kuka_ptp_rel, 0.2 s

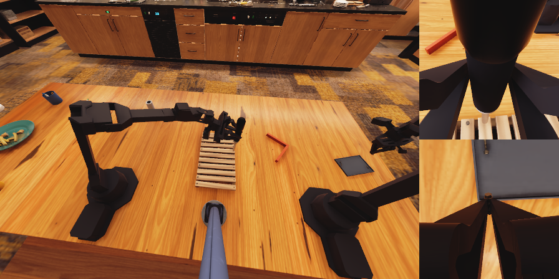R joints -43 11 104 0 65 -59, 344 -736 78, 0 0 -100, -28 96 0, 2. L joints 55 23 90 78 37 85, 302 -79 174, -8 -90 -43, -100 9 0, 29. Camera -87 8 659, 58 6 -81, 11 -99 0

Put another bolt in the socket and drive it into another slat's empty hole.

R: PTP_REL {A1 0.30, A2 -2.47, A3 -2.43, A4 0.32, A5 4.35, A6 2.54}
R: GRIP(0.0)
L: PTP_REL {A1 0.16, A2 0.12, A3 0.20, A4 0.29, A5 -0.18, A6 -0.53}
L: GRIP(24.6)
